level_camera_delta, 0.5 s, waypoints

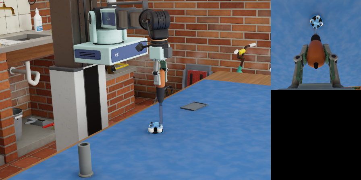R 80 399 1688, 1 100 2, 55 -2 83, 37. Base. Camera 1379, -1 25 97, 100 4 0

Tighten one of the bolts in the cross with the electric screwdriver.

R502511443536500505483
